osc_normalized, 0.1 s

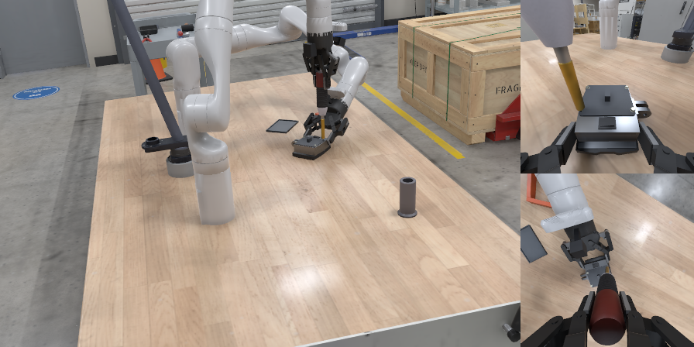R 442 -27 235, 0 0 -100, 47 -88 0, 33. L 436 17 35, -64 -61 -46, -69 73 0, 77. Camera -45 -1741 753, 14 90 -41, 98 -20 -9

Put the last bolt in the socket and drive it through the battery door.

[0.003, 0.000, -0.013, 0.000, 0.000, 0.000, 0.44, 0.000, 0.000, 0.000, 0.000, 0.000, 0.000, -0.57]
